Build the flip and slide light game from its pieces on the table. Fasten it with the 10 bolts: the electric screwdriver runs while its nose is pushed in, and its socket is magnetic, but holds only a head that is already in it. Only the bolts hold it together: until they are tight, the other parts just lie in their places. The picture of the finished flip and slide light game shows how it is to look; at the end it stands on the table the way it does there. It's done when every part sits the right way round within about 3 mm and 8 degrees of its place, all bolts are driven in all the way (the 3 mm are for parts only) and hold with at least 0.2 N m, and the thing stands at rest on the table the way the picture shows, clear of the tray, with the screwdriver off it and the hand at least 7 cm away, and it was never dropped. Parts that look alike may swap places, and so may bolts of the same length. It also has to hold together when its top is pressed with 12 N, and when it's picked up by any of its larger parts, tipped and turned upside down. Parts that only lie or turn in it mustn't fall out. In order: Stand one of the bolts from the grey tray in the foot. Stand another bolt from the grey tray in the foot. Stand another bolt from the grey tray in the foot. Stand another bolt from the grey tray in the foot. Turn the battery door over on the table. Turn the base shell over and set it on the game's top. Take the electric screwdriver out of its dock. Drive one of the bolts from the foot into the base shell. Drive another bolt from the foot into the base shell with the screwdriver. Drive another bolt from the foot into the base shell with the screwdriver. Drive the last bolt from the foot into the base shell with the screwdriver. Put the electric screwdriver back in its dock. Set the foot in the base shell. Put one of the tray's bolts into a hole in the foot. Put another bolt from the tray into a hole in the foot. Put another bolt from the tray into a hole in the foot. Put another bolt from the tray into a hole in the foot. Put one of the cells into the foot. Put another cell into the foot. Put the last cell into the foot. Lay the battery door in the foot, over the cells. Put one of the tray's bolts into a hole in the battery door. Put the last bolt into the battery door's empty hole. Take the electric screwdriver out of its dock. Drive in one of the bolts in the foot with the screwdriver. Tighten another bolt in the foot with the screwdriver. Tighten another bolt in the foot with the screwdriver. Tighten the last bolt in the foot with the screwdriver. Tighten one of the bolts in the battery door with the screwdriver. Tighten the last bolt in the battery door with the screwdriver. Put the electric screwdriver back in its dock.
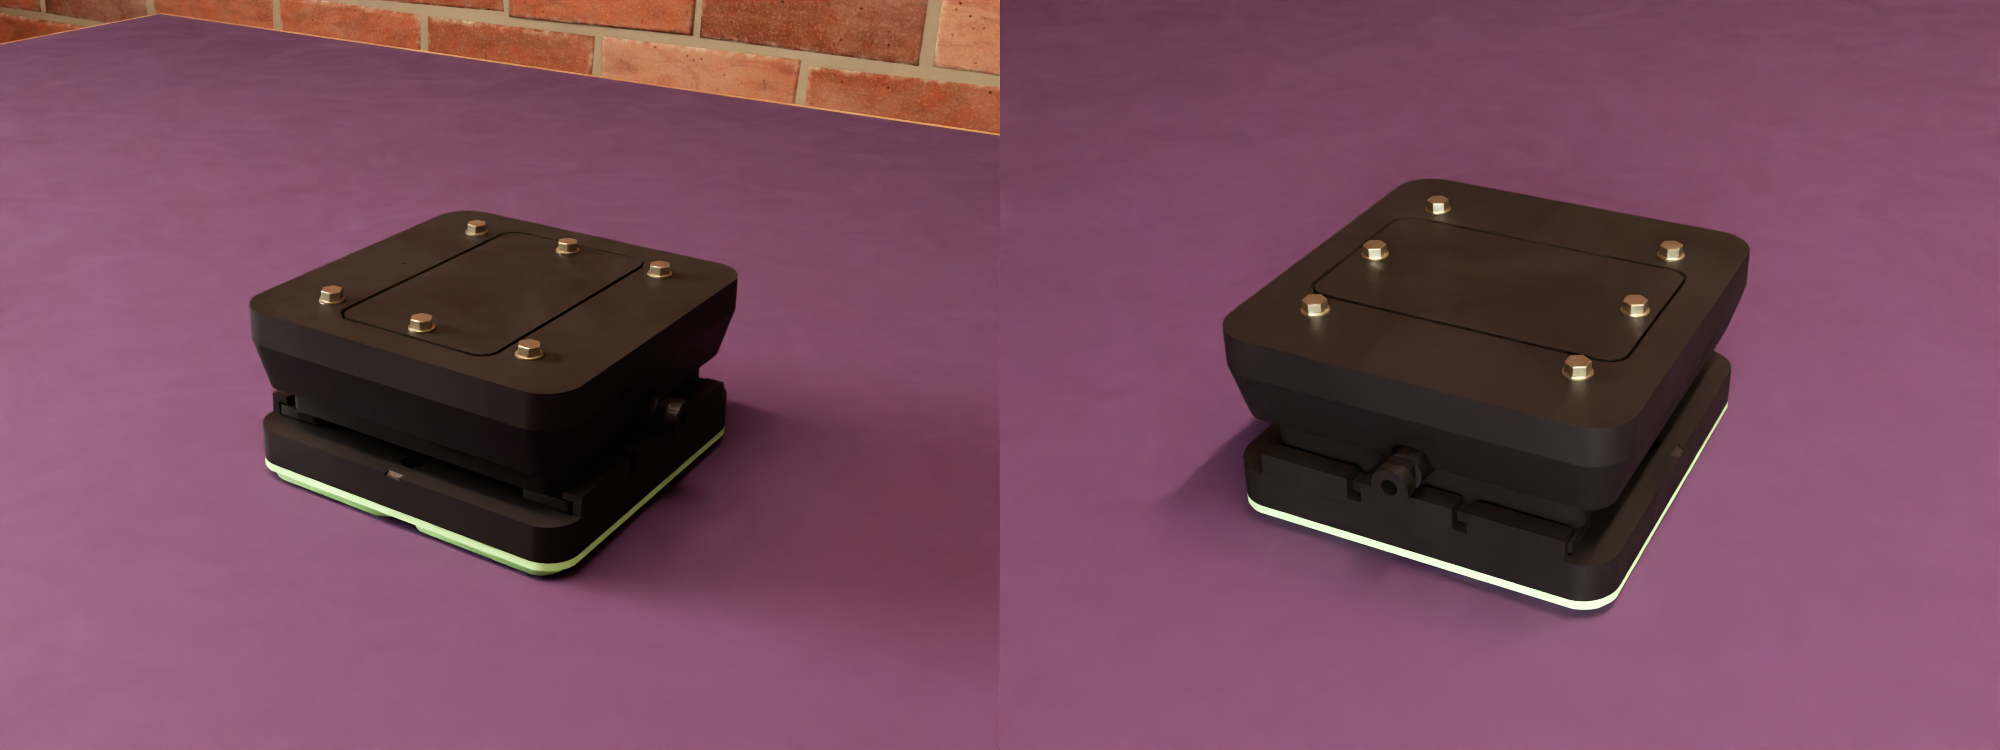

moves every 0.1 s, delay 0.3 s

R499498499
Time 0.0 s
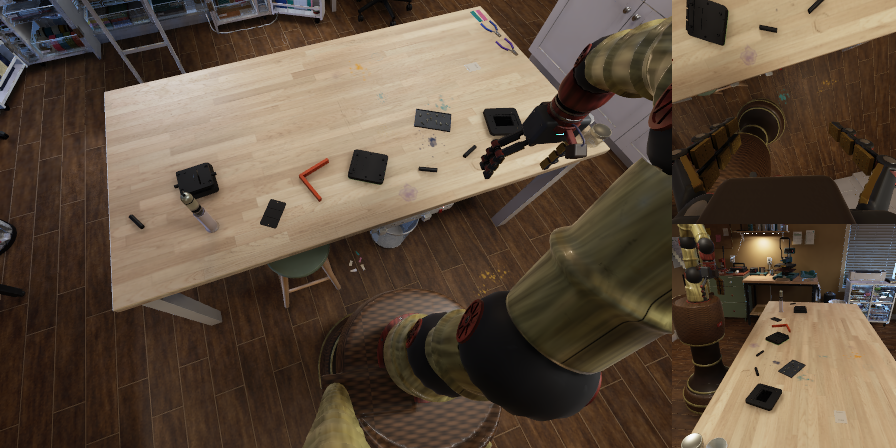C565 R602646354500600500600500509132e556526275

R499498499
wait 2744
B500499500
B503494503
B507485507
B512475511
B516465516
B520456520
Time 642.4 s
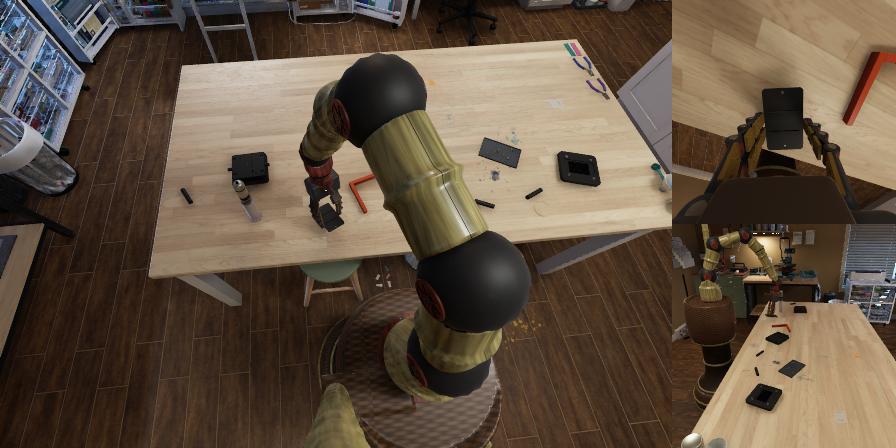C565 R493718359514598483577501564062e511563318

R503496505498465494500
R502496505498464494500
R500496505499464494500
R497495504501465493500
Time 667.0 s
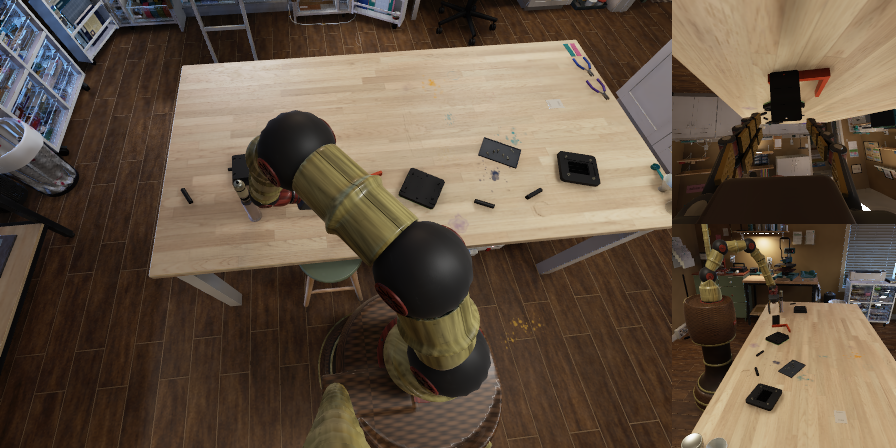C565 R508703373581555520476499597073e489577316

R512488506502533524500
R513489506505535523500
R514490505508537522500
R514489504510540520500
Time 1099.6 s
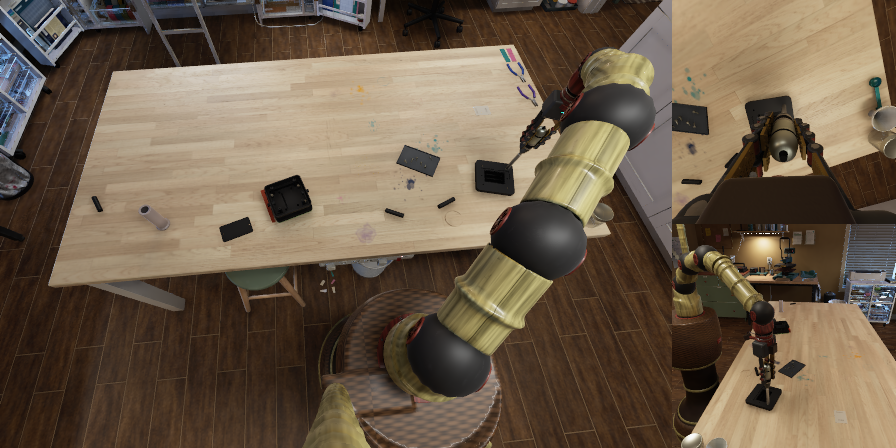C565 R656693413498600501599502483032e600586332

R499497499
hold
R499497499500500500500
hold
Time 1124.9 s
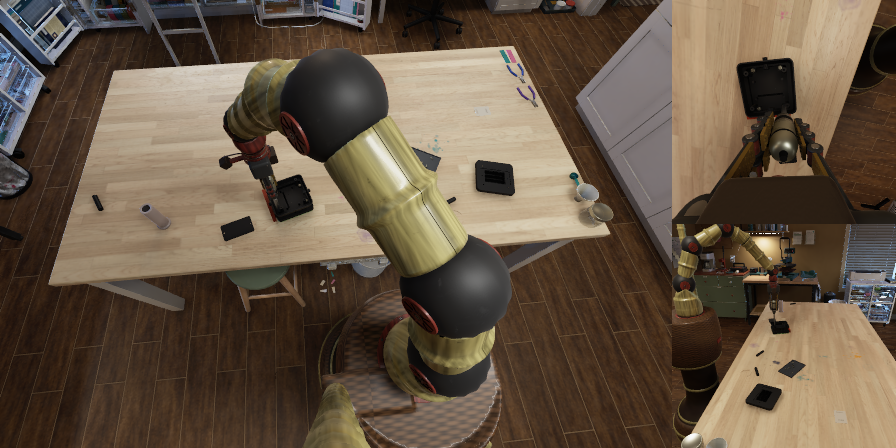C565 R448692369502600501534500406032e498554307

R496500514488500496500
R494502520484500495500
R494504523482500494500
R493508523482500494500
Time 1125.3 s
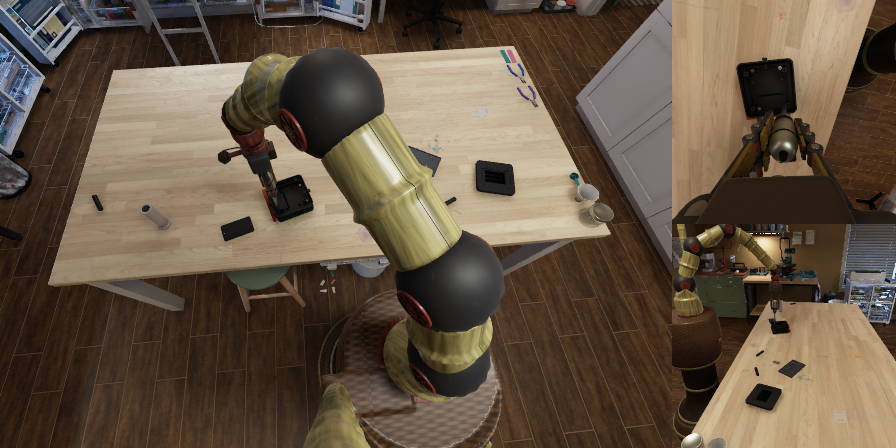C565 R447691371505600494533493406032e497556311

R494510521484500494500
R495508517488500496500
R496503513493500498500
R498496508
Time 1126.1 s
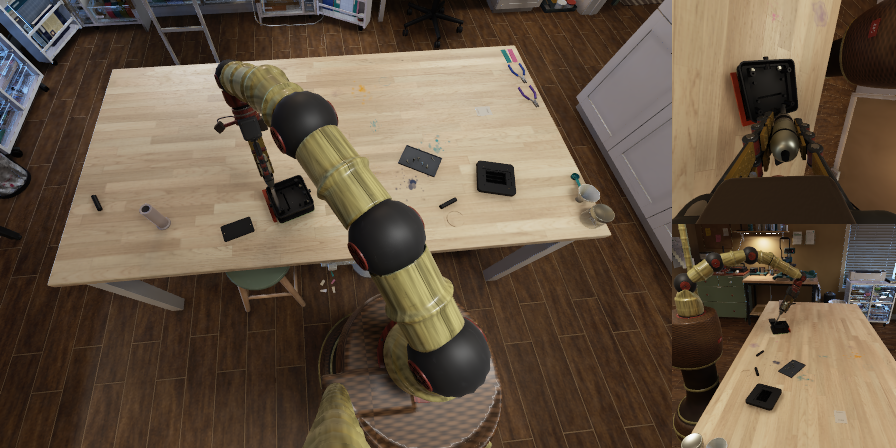C565 R443695386518587455529451418032e487591335

hold
hold
hold
hold
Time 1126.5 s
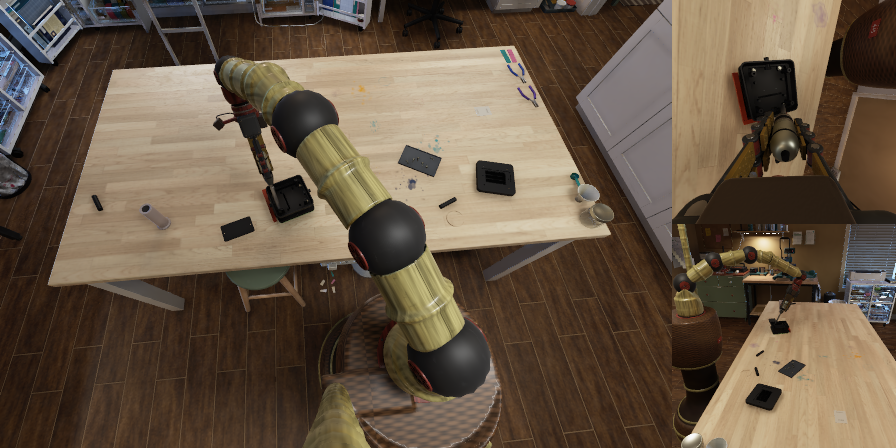C565 R442693387518587454529451418032e486592336

hold
hold
hold
hold
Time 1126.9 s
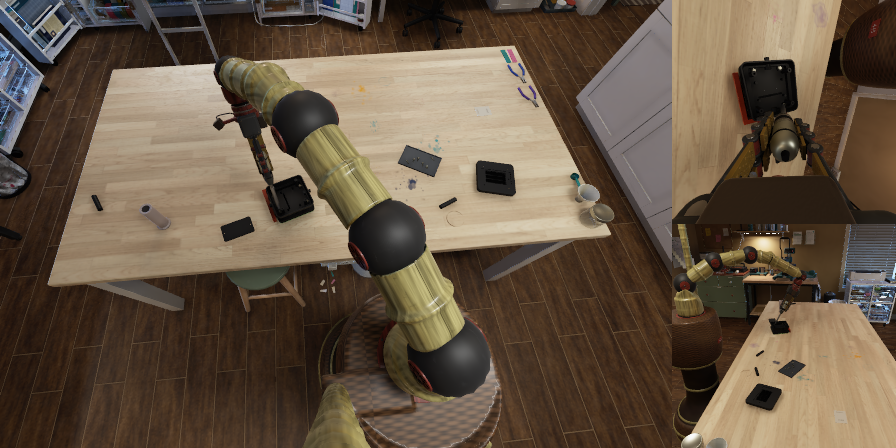C565 R442693387518587454529451418032e486592336

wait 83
R501494499
R501489499
R500477499
R499465498501500500500
R490456495503500501500
R478454491504500501500
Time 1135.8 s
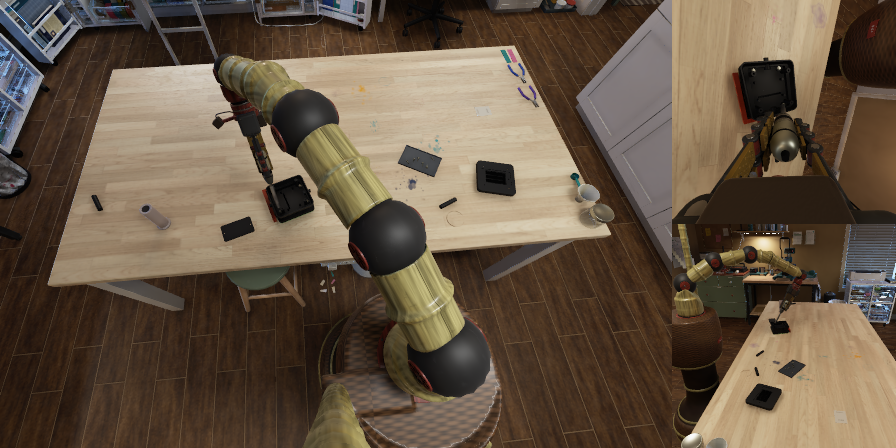C565 R442690386518587454529451418032e487590336

R466459487506500502500
R457468484508500503500
R453477483509500503500
R451481483509500504500
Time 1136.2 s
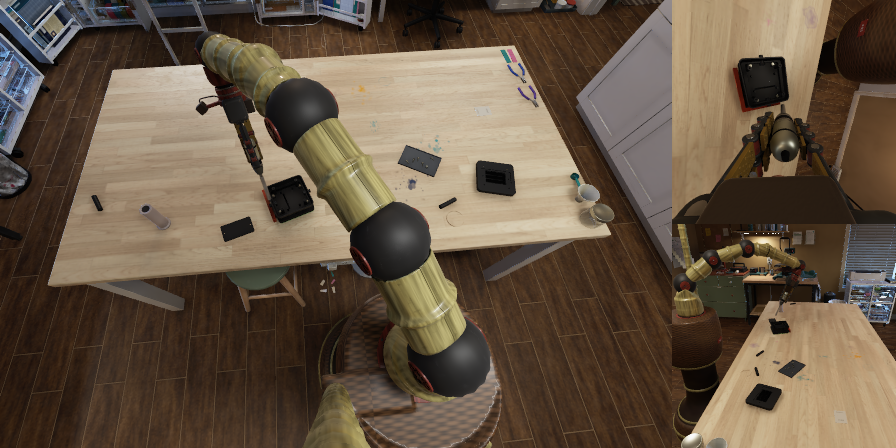C565 R434673384517590460529457415032e485581330

R450486483510500504500
R450489482510500504500
R450492481510500504500
R450493481510500505500
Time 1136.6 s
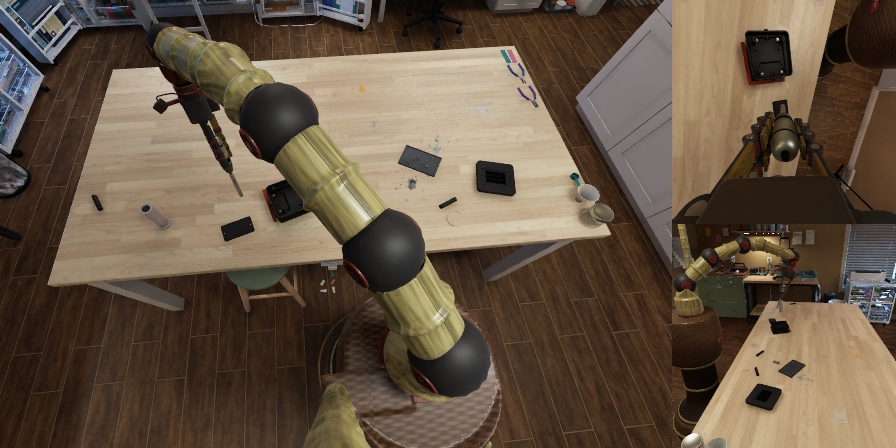C565 R414666378513595472531470410032e478577321

R451493480510500505500
R451494480510500504500
R454496481510500504500
R459497484509500504500
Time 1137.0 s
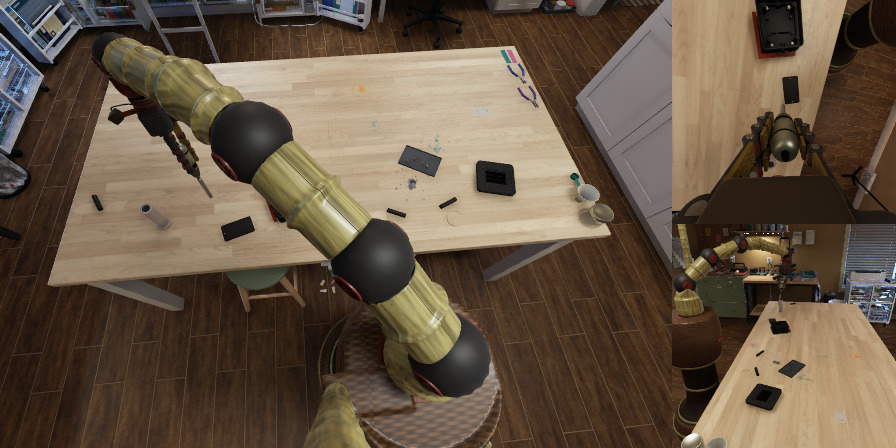C565 R395664372508598484533482407032e472577315

R470497488507500504500
R482496492
R493497495502500502500
hold
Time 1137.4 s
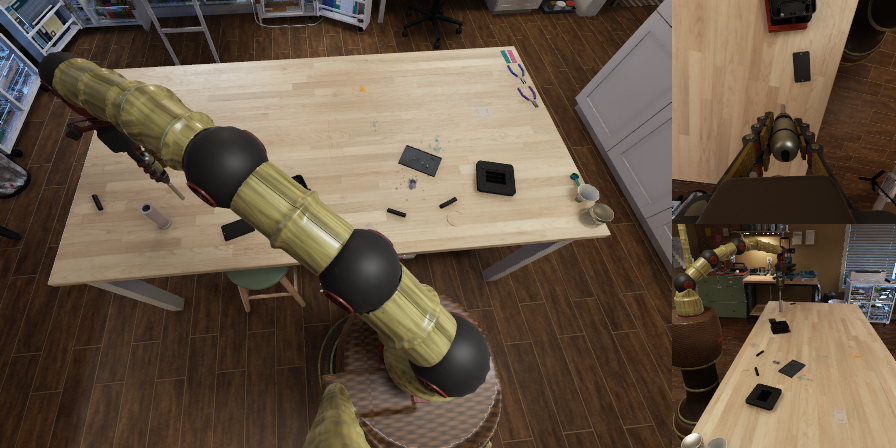C565 R375663365504600499533498406032e463581307

hold
hold
R501498499
hold
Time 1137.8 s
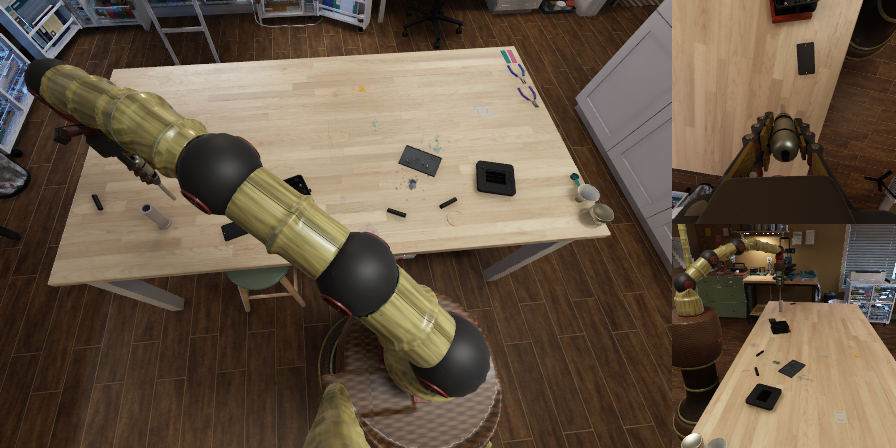C565 R373663364502600500533500406032e462581306

hold
hold
hold
B500502500
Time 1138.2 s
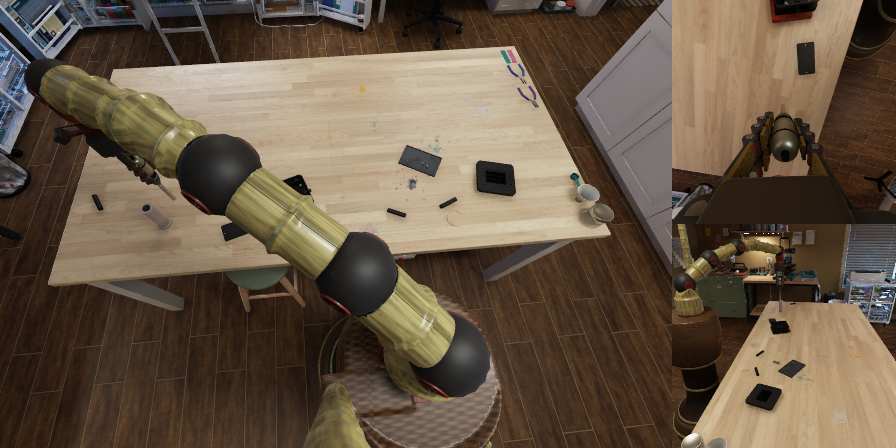C565 R373664364502600500533499406032e461582306

B500510500
B499521500
B499532500
B499539500
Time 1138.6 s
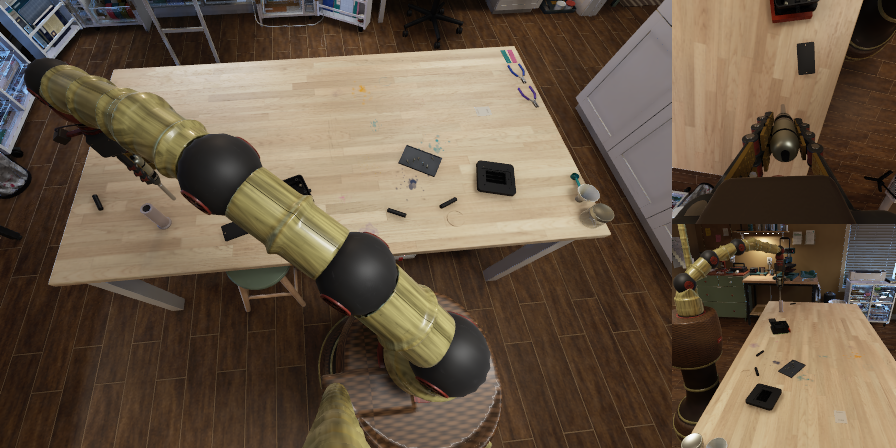C565 R372663364502600500533500406032e460582306

B499542500
B498539500
B499532500
B499522500
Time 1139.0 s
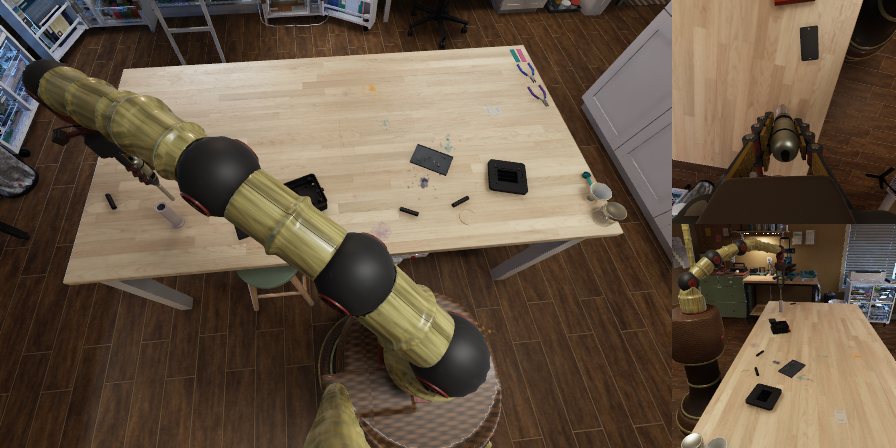C565 R372664364502600500533500406032e462583306

B500511501
hold
hold
R501498498
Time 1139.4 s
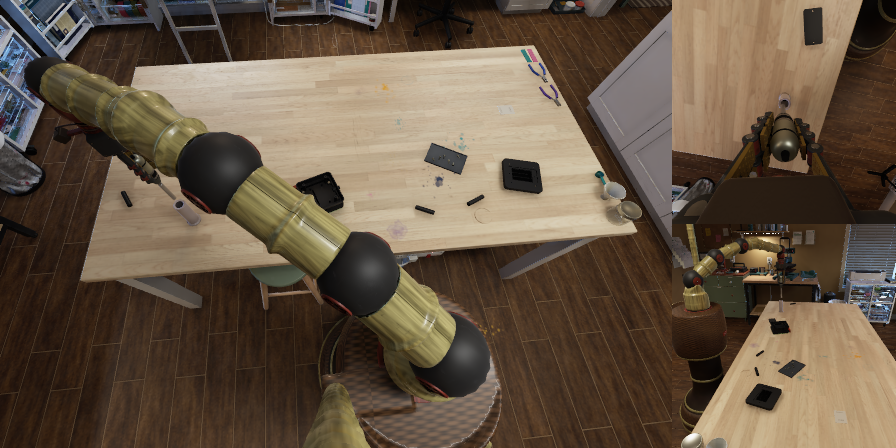C565 R374663364502600500533500406032e464581306

hold
hold
hold
hold
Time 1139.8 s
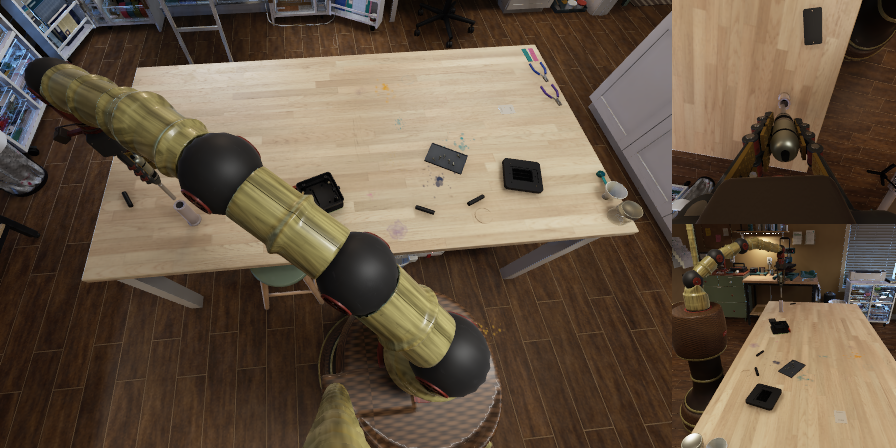C565 R373663364502600500533500406032e461582306

hold
hold
hold
hold
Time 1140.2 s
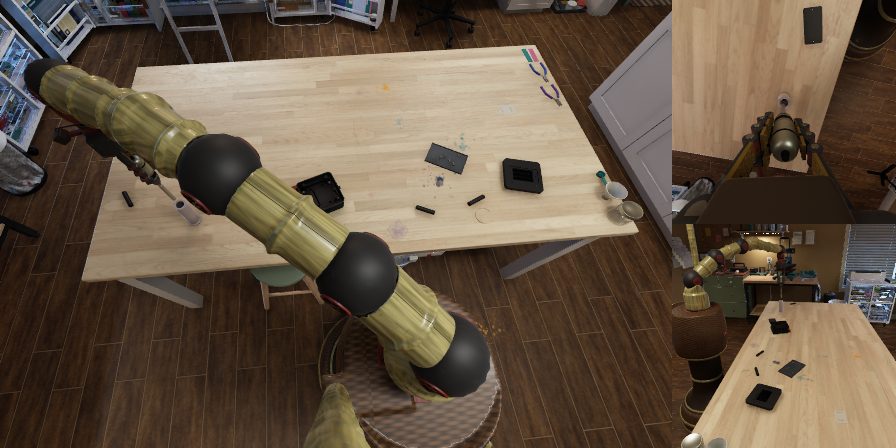C565 R373663364502600500533500406032e461582306

hold
hold
hold
hold
hold
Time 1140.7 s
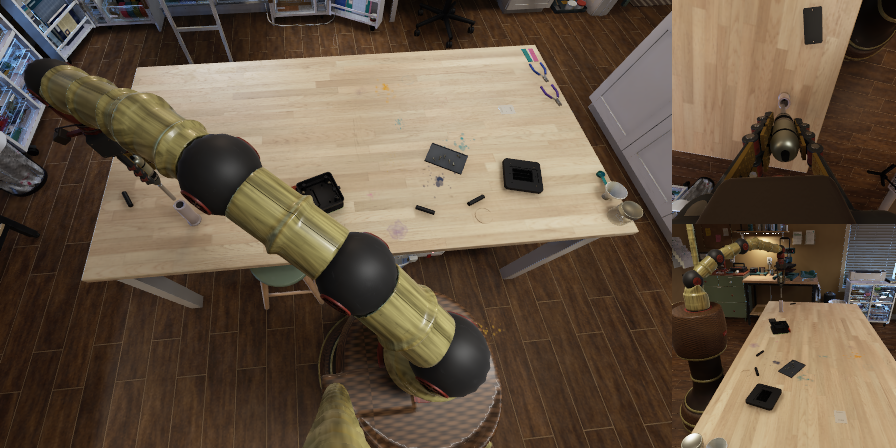C565 R373663364502600500533500406032e461582306

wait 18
R503500498
R504503498
R504506498
R504506498
R504504498500501500500
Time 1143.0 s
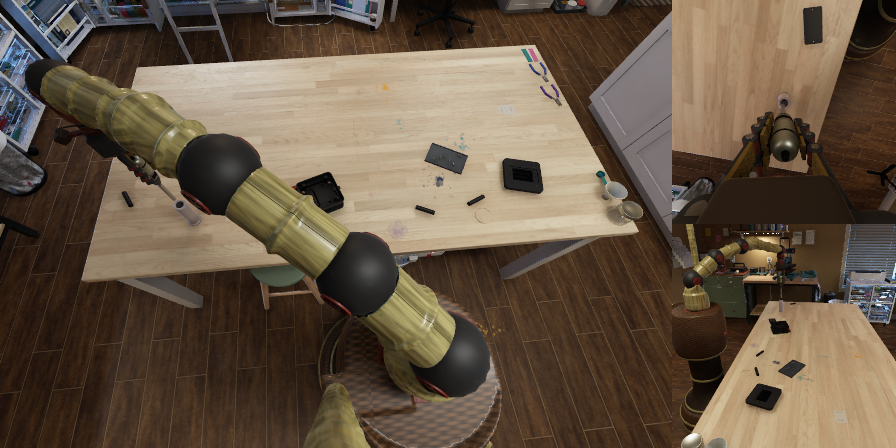C565 R373665364502600500533500406032e462582306

hold
hold
hold
hold
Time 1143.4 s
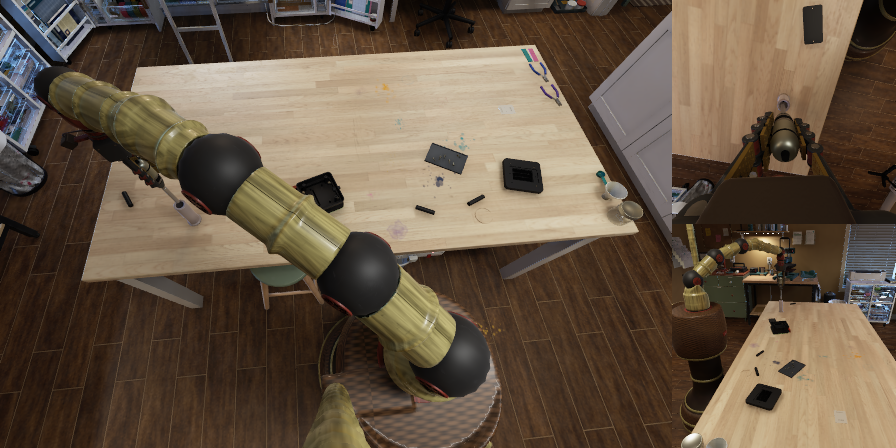C565 R374667364502600500533499405032e462582306

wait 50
R502498498
R502500499
R502502499499500500500
R502502500
R502503499498500500500
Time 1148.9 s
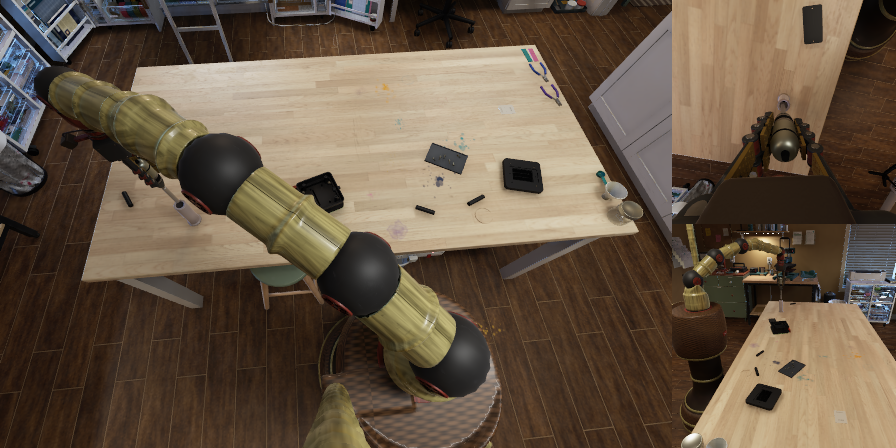C565 R374667364502600500533500405032e462582306

R502503499
R502503499
R502503499
R502503498
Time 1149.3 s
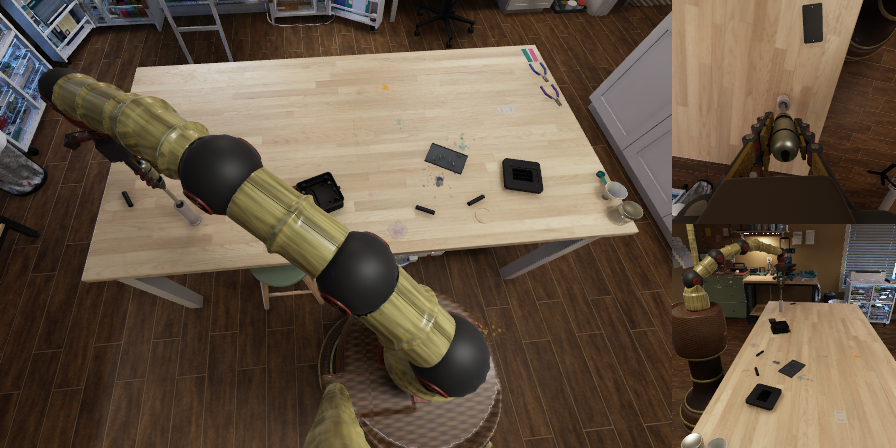C565 R373670364502600498533497406032e461584307

R502503498
R502503498
R502503499
R502502499
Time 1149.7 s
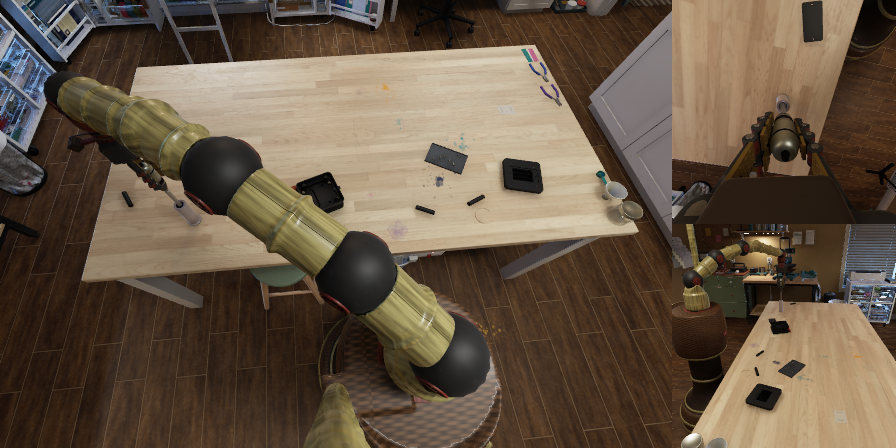C565 R373672364502600498533497406032e461585307

R502500499
hold
R502497498
hold
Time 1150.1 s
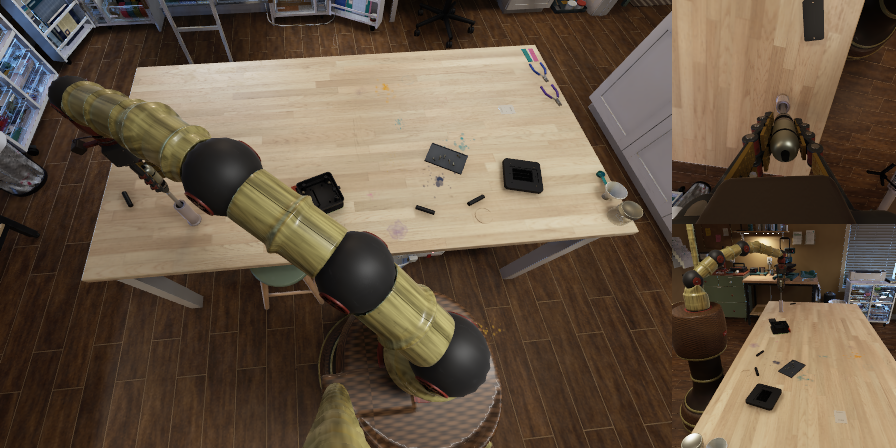C565 R373674364502600498533497406032e461586308

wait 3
R502501499
R502507499
R502516498
R502523498
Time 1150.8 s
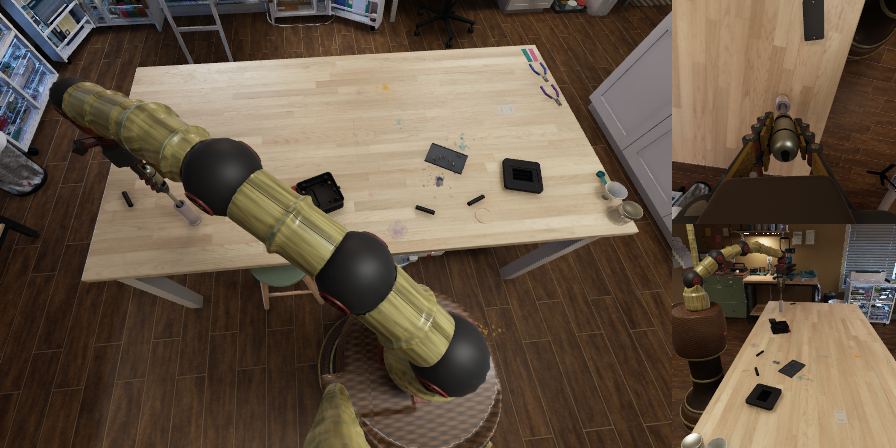C565 R373674364502600498533497406032e461586308

R503528498
R503529499
R503524499
R502518499
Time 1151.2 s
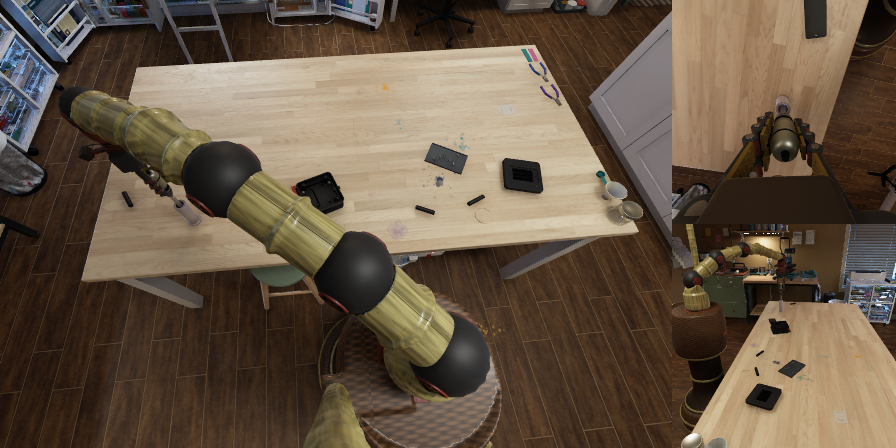C565 R373683364503600498533497406032e459590308

R502509499
R502502499
R502497499
hold
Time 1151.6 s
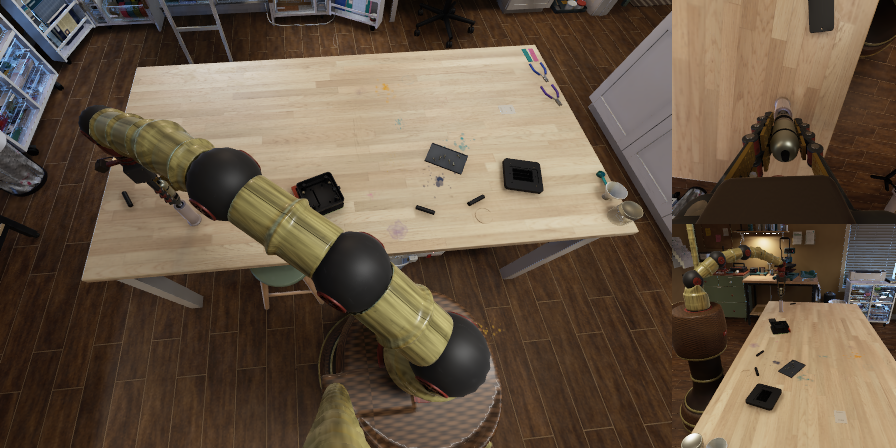C565 R374693364502600498533497406032e459593309

hold
hold
hold
hold
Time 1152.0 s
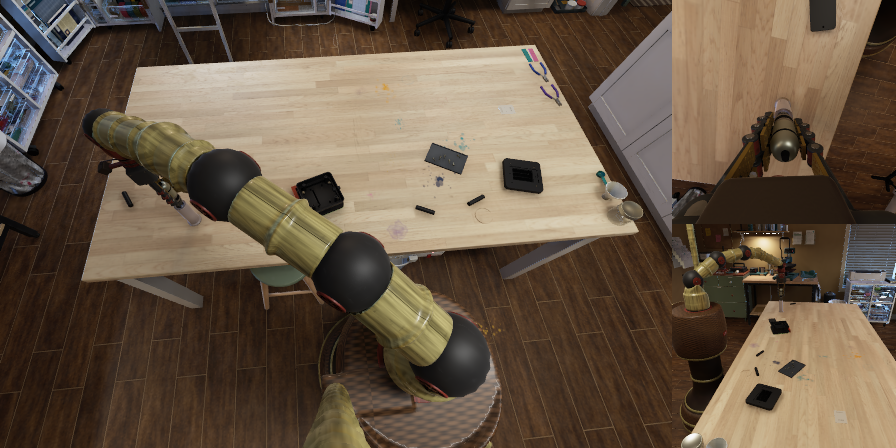C565 R374694364502600498533497406032e459593309

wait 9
R501500498
R501502498
R501503499
R501500499
R502500499
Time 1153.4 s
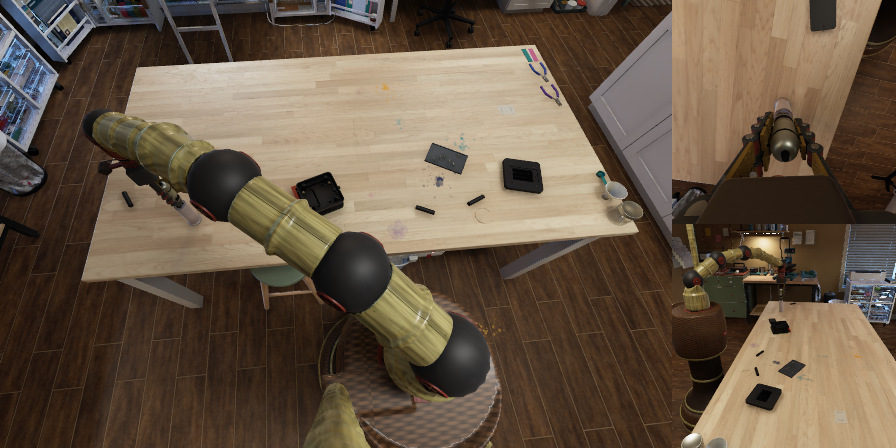C565 R374695364502600498533497406032e458594309

R502500499
R502501499
R502501498
R502501498
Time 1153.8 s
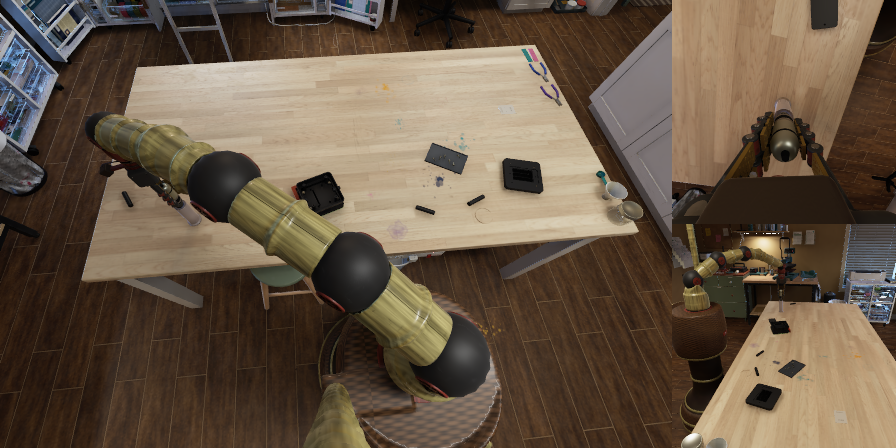C565 R374696364502600498533497406032e458595309

R502500499
R502500499
R502500499
R502501499501500499500
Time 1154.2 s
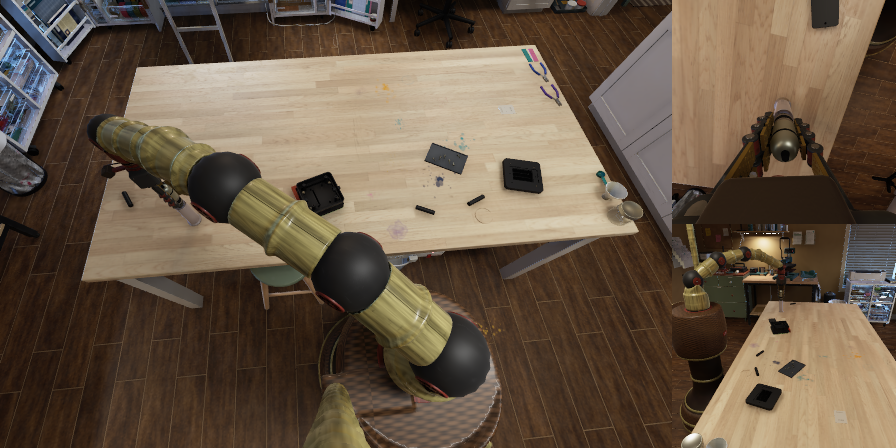C565 R374698364502600498533497406032e458596309

R502502499
R502497499500500500500
hold
hold
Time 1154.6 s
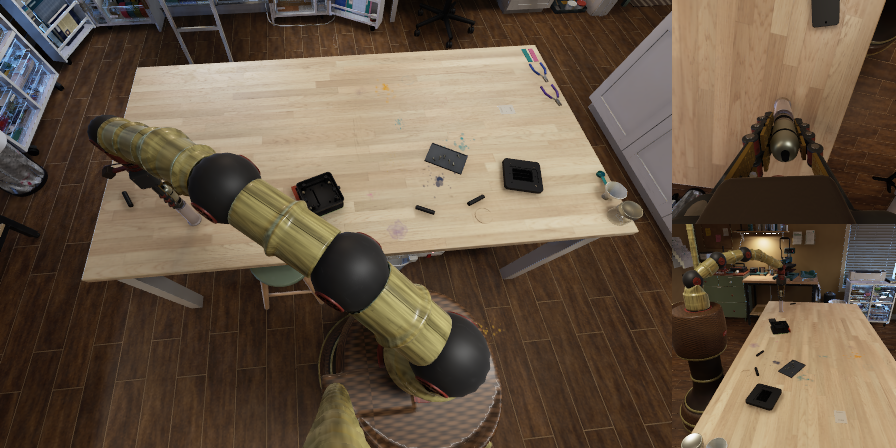C565 R373698364502600498533497406032e457597310

hold
hold
hold
hold
hold
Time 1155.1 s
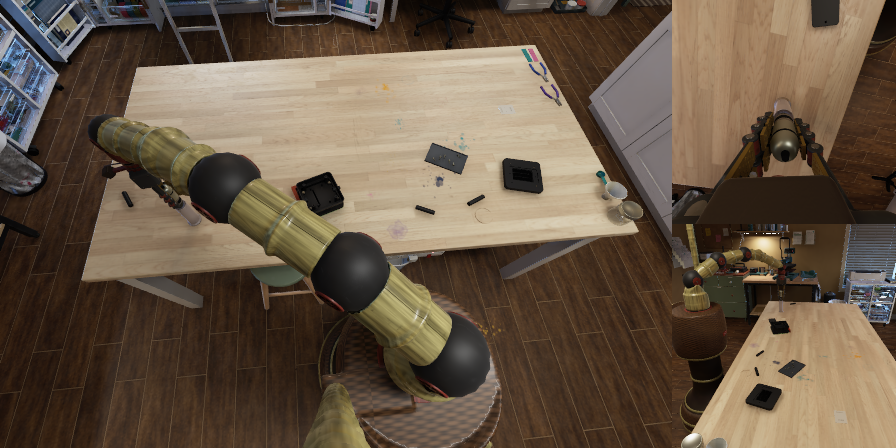C565 R373698364502600498533497406032e458596310

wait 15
R502498499501500499530
hold
hold
hold
hold
hold
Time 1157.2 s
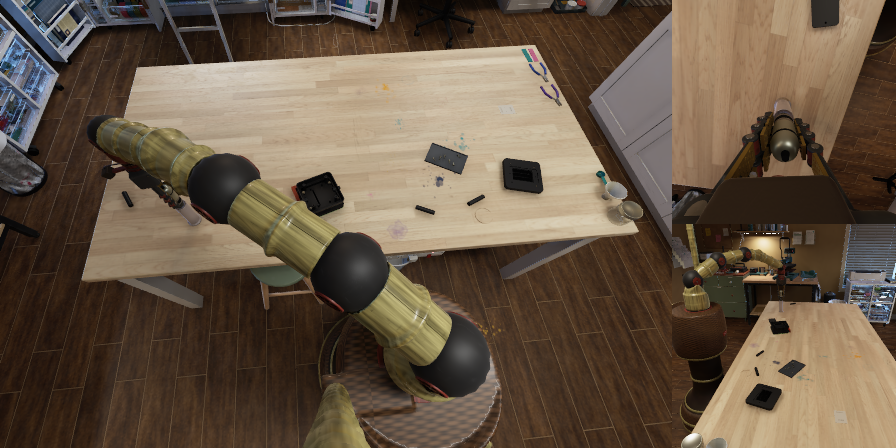C565 R373698364503600498533497405036e458596310

hold
hold
hold
hold
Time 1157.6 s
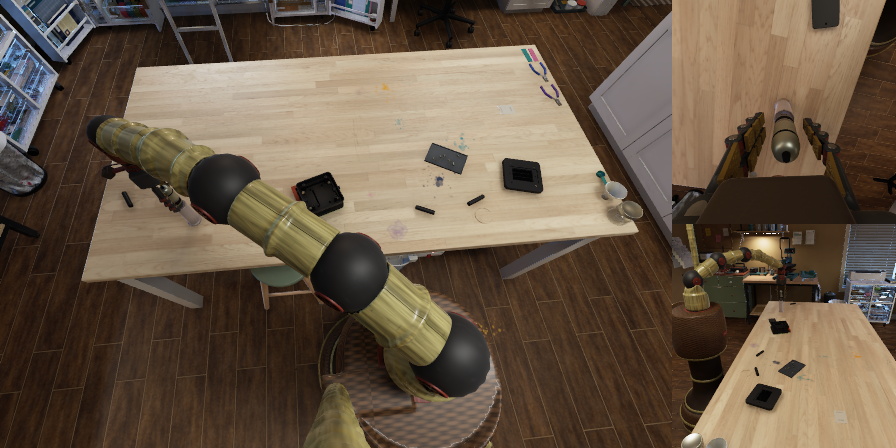C565 R373698364503600498533497405062e457597309

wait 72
R502496499
R502491499
R502482499
R502470499
R502460499
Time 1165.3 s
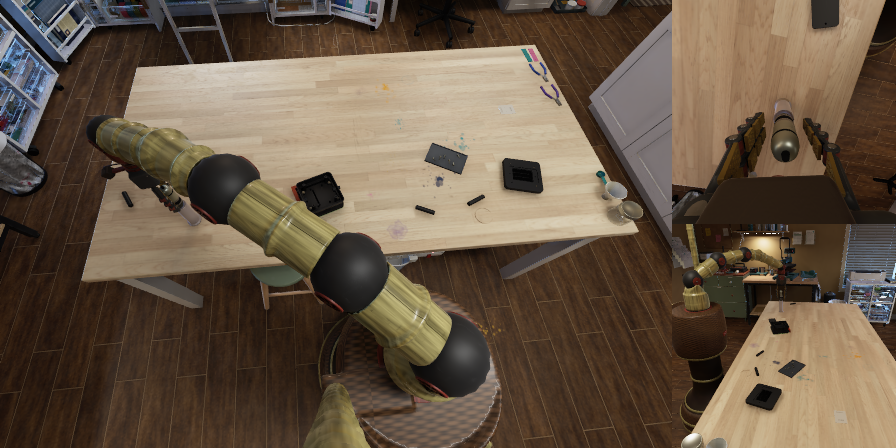C565 R373698364503600498533497406062e457597309

R501451499
R506450500
R520459503
R537472505500501500460
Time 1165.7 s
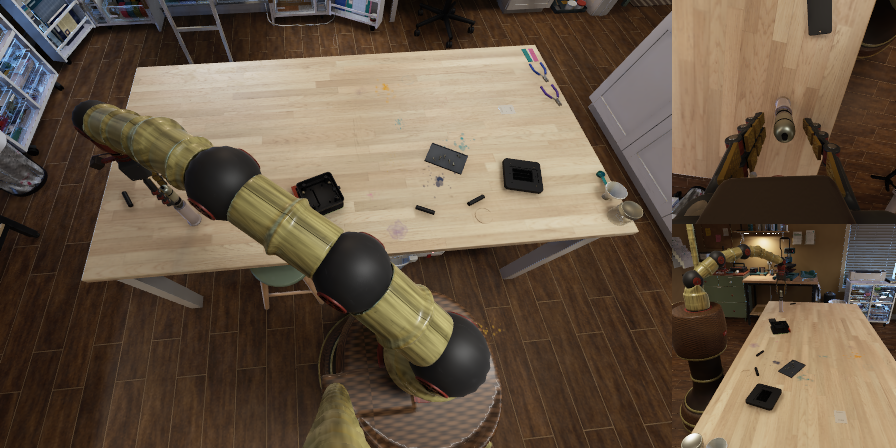C565 R373683364503600499533498405062e459589308

R549484506499503500500
R554490507500503500500
R556495508500503500500
R555496508
